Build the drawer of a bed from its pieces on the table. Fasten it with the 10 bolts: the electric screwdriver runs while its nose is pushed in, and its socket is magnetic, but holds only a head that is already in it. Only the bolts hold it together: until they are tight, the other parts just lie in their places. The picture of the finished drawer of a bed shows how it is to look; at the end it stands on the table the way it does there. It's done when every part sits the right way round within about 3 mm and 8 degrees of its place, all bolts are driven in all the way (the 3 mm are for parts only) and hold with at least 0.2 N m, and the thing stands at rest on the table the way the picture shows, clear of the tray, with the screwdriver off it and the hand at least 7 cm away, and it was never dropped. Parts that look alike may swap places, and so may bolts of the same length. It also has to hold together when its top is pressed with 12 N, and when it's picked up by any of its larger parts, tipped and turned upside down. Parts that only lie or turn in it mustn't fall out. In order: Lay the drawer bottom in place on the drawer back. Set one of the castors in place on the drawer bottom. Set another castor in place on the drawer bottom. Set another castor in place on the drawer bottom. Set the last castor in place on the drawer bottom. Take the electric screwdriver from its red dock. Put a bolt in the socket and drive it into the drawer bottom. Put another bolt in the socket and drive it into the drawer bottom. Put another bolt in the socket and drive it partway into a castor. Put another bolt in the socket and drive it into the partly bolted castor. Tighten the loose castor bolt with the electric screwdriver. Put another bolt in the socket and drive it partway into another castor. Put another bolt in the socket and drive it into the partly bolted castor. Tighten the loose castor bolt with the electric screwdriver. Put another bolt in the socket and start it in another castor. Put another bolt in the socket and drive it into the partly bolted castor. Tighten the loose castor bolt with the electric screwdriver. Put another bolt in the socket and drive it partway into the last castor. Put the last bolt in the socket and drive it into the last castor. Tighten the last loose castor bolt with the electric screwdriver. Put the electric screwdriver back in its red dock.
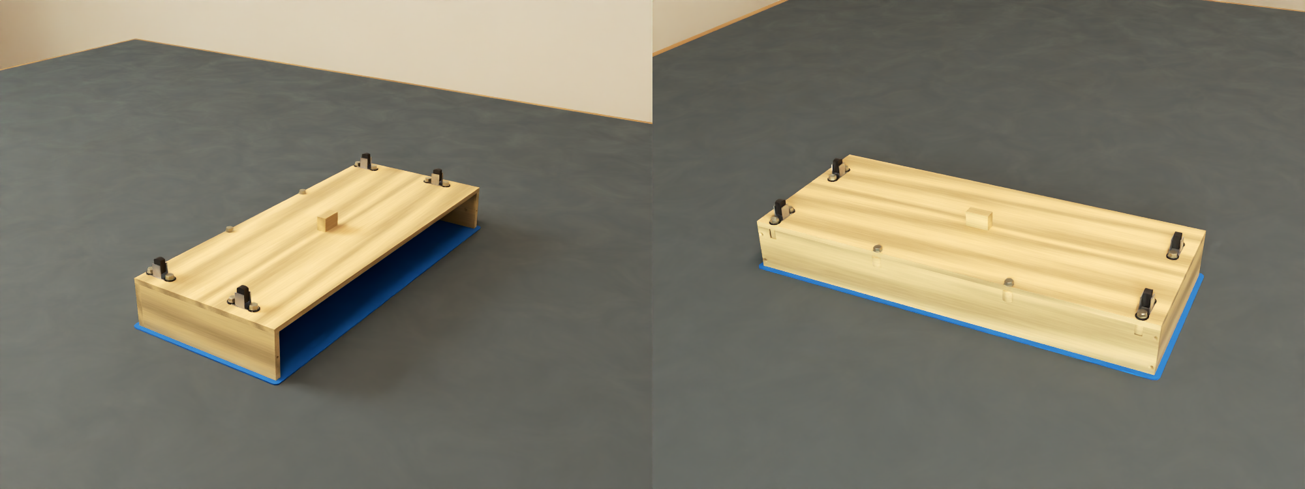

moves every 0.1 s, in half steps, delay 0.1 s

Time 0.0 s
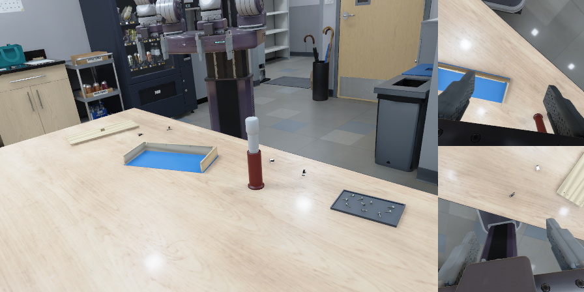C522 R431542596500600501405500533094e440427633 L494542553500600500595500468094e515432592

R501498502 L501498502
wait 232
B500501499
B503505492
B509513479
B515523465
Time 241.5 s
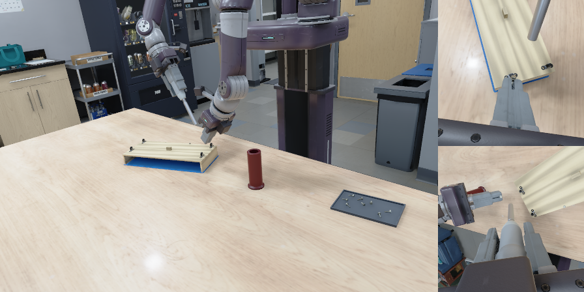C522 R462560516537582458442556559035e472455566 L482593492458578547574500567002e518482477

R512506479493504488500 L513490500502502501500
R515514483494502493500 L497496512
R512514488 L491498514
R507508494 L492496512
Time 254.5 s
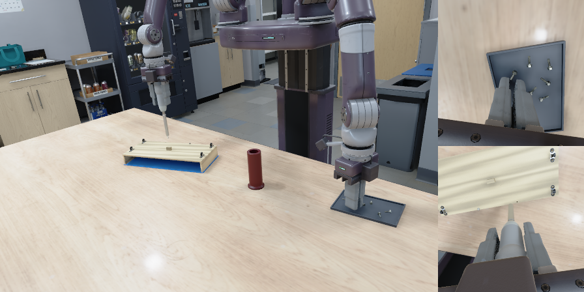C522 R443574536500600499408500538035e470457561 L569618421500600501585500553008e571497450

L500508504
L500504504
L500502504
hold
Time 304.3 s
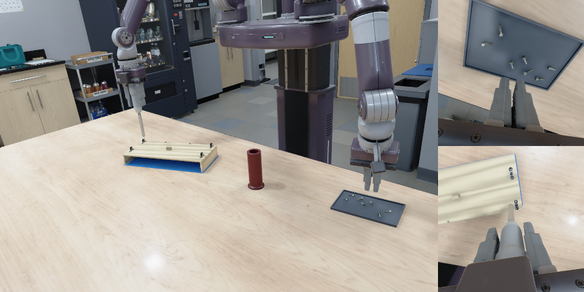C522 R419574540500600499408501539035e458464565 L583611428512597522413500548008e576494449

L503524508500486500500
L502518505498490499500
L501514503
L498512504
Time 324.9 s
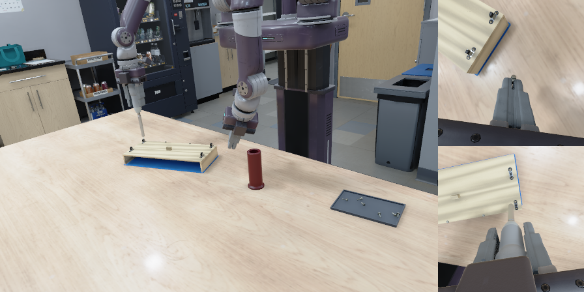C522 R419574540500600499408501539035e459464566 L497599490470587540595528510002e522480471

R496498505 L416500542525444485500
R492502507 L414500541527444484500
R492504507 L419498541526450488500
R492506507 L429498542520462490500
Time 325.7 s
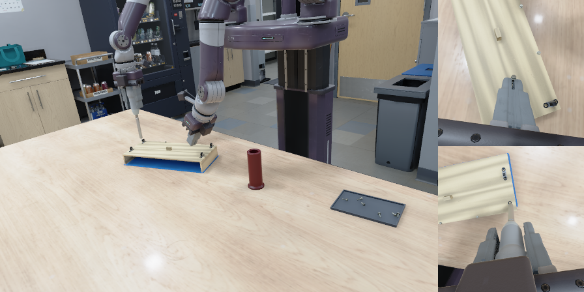C522 R416576542500600499408501539035e457467567 L466601508461581544575499566002e506487490

L488520512
L496516505
L501508503
L504502502
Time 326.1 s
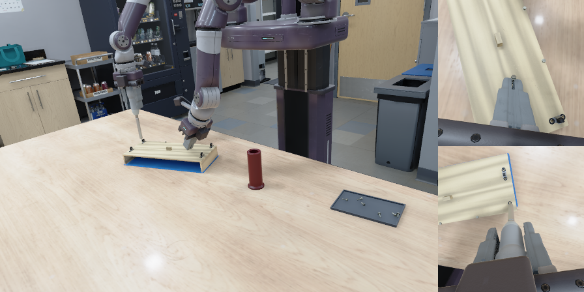C522 R416576542500600499408501539035e457467567 L463606510461581544575500567002e504492493

hold
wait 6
R504498500
hold
R505500498
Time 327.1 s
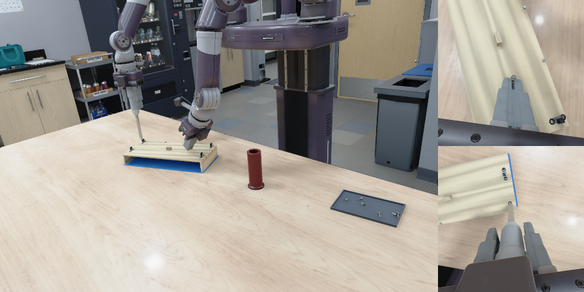C522 R416576542500600499408501539035e457467567 L463606510461581544575500567002e504493493

R505500498
R504502500
R504502502
R502502501
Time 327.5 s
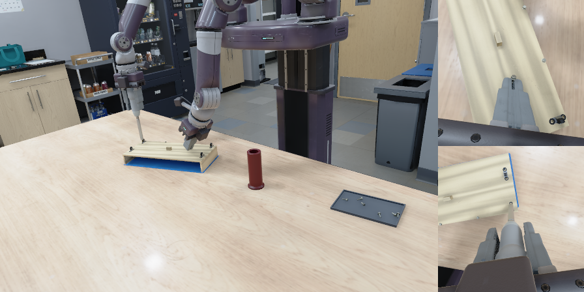C522 R417578542500600499408501539035e457468566 L463606510461581544575500567002e504493493

R503502499
R503502499
R502502501
hold
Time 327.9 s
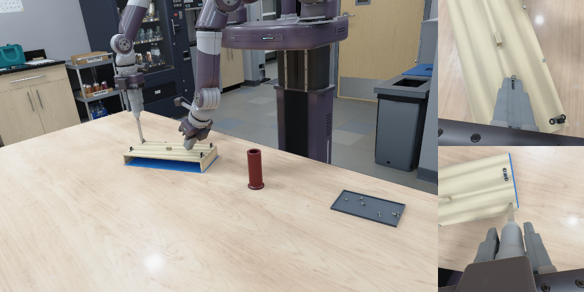C522 R416579542500600499408501539035e457469566 L463606510461581544575500567002e504493493

R504500502
R504500502
R503500504
R504498502
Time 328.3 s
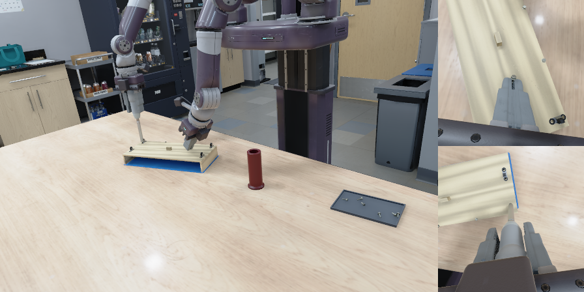C522 R416580542500600499408501539035e456470566 L463606510461581544575500567002e504493493

R504500500
hold
R502496501
hold
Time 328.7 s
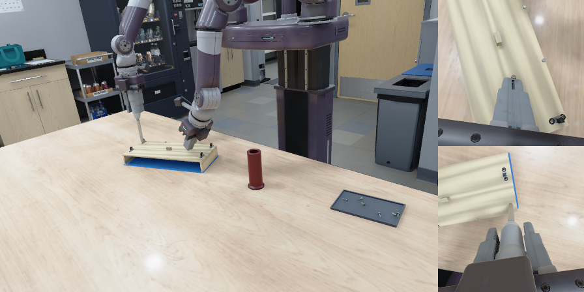C522 R417580542500600499408500539035e456470566 L463606510461581544575500567002e504493493

hold
hold
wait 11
R504504500
R504508500
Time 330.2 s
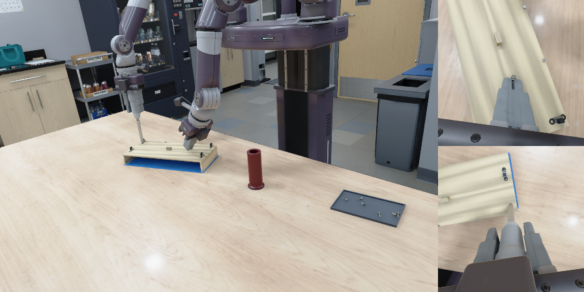C522 R416580542500600499408501539035e456470566 L463606510461581544575500567002e504493493

R504508500
R504506500500500500500
hold
R504506502
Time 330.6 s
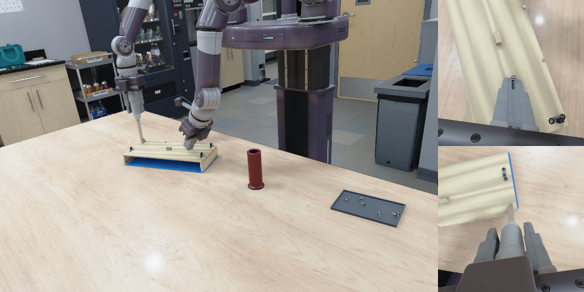C522 R417580542500600499408500539035e456470566 L463606510461581544575500567002e504493493

hold
hold
hold
R505504503
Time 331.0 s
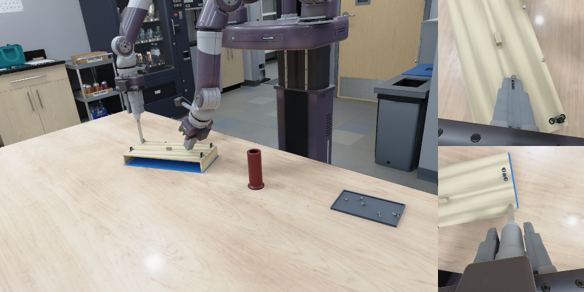C522 R417580542500600499408500539035e456470566 L463606510461581544575500567002e504493493

hold
R504504502
hold
hold
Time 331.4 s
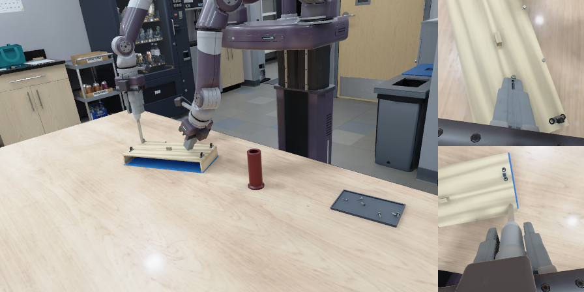C522 R417580542500600499408500539035e456470566 L463606510461581544575500567002e504493493

hold
hold
hold
hold
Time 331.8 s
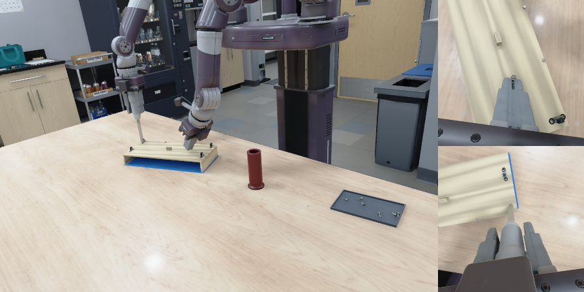C522 R417581542500600499408500539035e456470566 L463606510461581544575500567002e504493493

hold
R505504503
hold
hold
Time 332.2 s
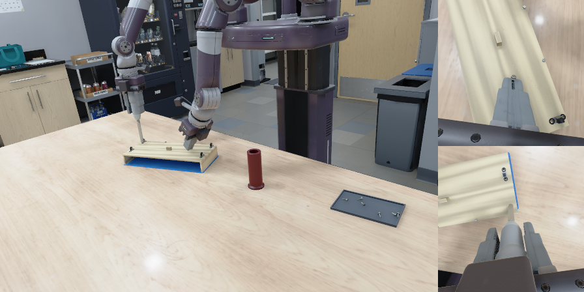C522 R417581542499600499408500539035e456470566 L463606510461581544575500567002e504493493

hold
hold
R504500502
R504498502
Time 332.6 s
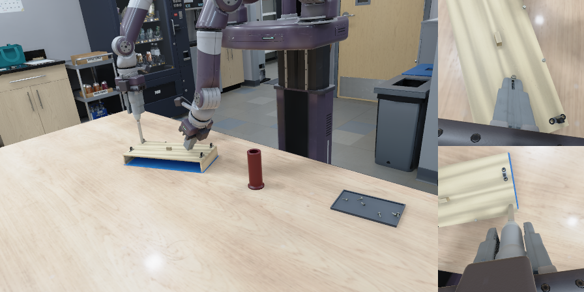C522 R417581542500600499408500539035e456470566 L463606510461581544575500567002e504493493

hold
R504500502
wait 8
L503502499
L504510497
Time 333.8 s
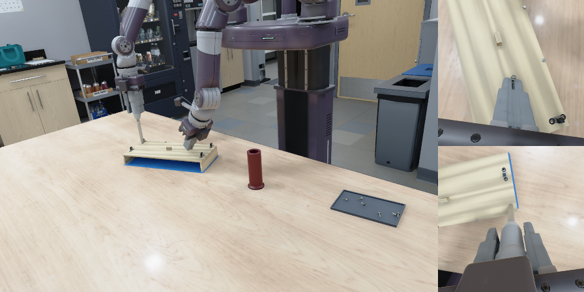C522 R417580542500600499408500539035e456470566 L463606510461581544575500567002e504493493

L504514495
L504510497
R504498500
L502500501
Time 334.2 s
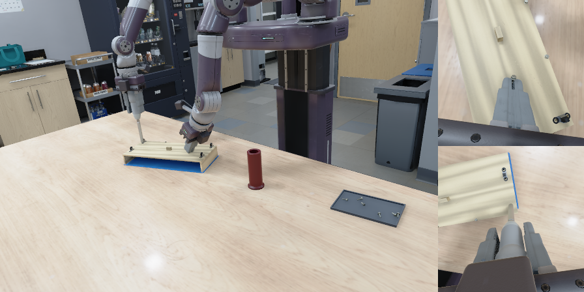C522 R417580542500600499408500539035e456470566 L463608510461581544575500566002e504495493

R504494500
R504486500
R503478499
R503476499
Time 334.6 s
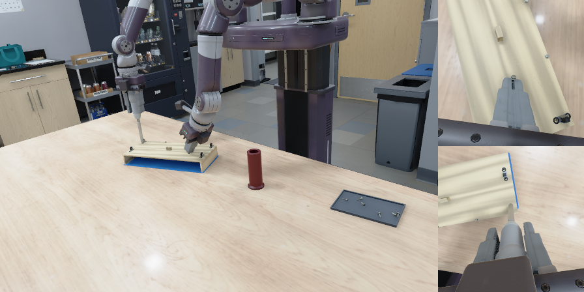C522 R417580542499600499408500539035e457469566 L463608510461581544575500567002e504495493

R501480498
R501488498
hold
hold
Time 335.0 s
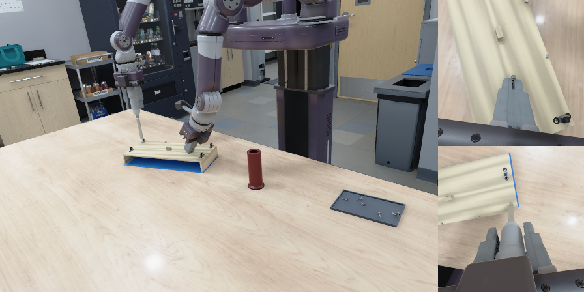C522 R417576542500600499408500539035e457467566 L463608510461581544575500567002e504495493

hold
hold
hold
hold
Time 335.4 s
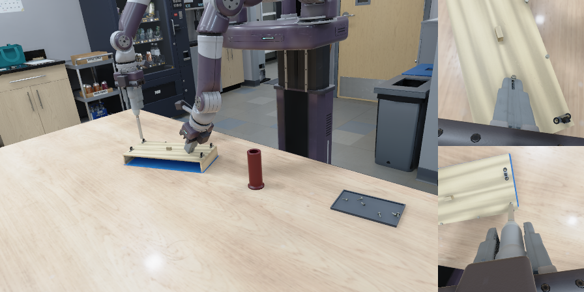C522 R417576542500600499408500539035e457467566 L463608510461581544575500567002e504495493

hold
hold
hold
hold
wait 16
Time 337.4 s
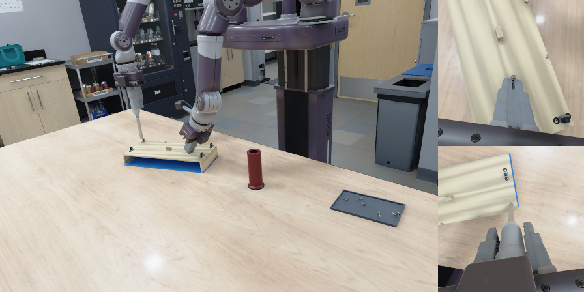C522 R417576542500600499408500539035e457467566 L463608510461581544575500567002e504495493

hold
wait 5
R504494500
R512490497496502498500
R521486492494506495500
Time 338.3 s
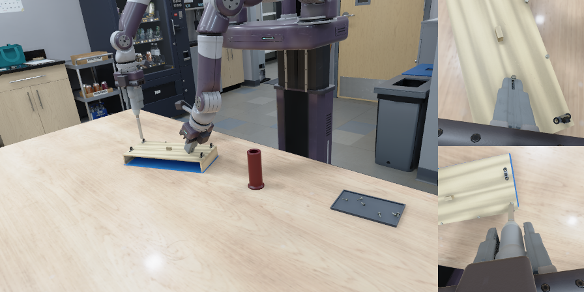C522 R417576542500600499408501539035e457467566 L463608510461581544575500567002e504495493

R537478482489510490500 L504496502
R552470474484514488500 L504494502
R564466468479518484500 L505484498
R574464464477520478500 L509472495
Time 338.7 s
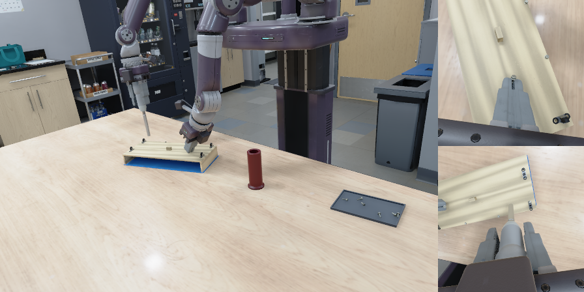C522 R426571537506599488412511546035e460462567 L464608510461581544575500567002e504495493

R576466461476522476500 L518462486498500499500
R572468459479520475500 L529460476497500496500
R569470457481518474500 L546460460494500493500
R567474456482516472500 L560464447491500491500
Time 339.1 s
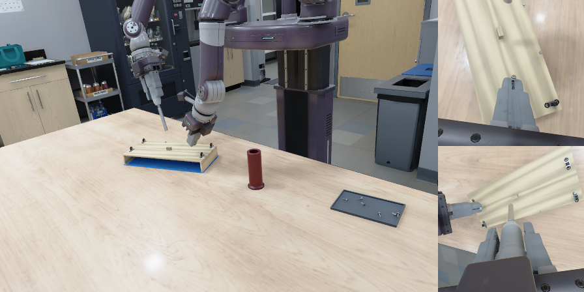C522 R441565528520593471424534556035e465457569 L468600506462582542574500567002e506487490

R570476455482514472500 L566468440489500490500
R570476454483514470500 L563472441488502488500
R566484454485512471500 L555476453488502488500
R555494457487508476500 L539484470492500489500
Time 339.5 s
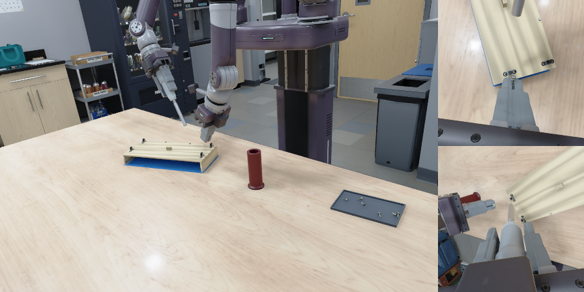C522 R456560518535583457440555558035e468456568 L481593493468588535575500567002e512476482

R545506466492506483500 L519490489494500493500
R532512473496504489500 L498492504495500496500
R523512484 L492496512
R515508492 L491498514
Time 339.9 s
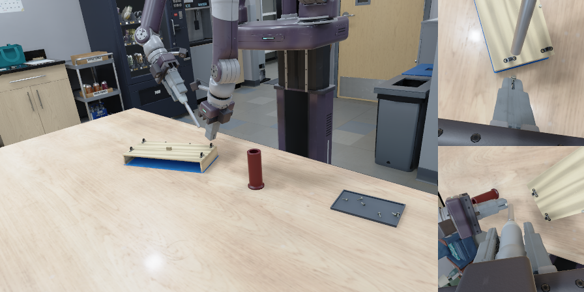C522 R464562511542577452449564557035e469460564 L484591491472591532574500567002e514472482

R508504497 L496498509
L500498504
hold
hold
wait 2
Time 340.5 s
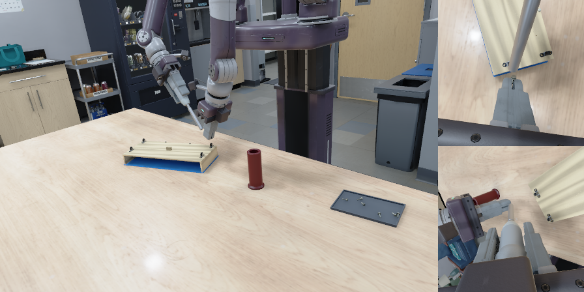C522 R465564510542577452449564557035e470461563 L483591492472591532574500567002e513472484

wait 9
R504498502
R505498503
R508498502 L502498501
R508502502
R509504500
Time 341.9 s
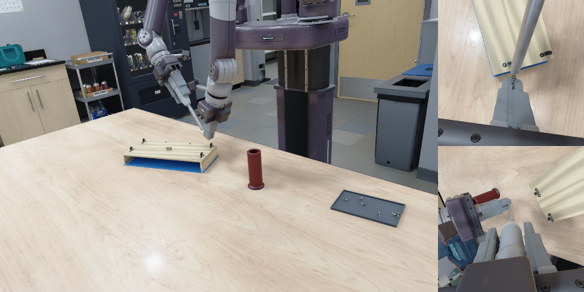C522 R466564510542577452449564557035e470461563 L483591492472591532574500567002e513472484

R507502499
R505502498
R504502497
R503500499
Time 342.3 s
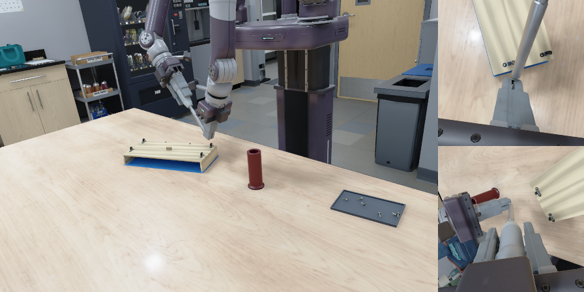C522 R467565509542577452449564557035e471462562 L483591492472591532574500567002e513472484

L502496501
R501496503
hold
hold
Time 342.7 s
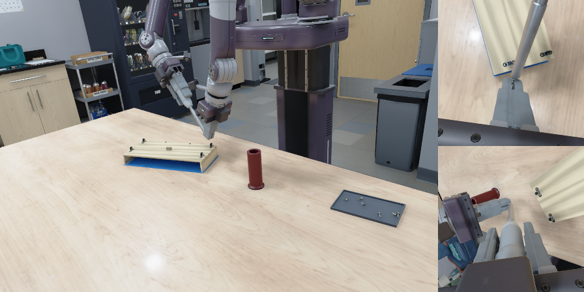C522 R467565509542577452449564557035e471462562 L483591492472591532574500567002e513471483

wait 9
R503496499
R504496497506512492500
R504498497520538476500
R504500500530556465500
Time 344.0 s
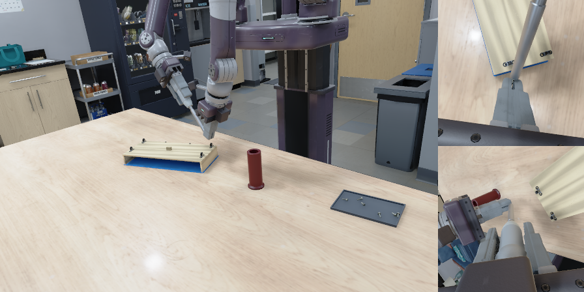C522 R467565509542577452457564564035e470462562 L483591492472591532574500567002e513471483

R504500502533562462500 L501498503
R504500502526550468500
R502498501512526484500
R502498501496494503500
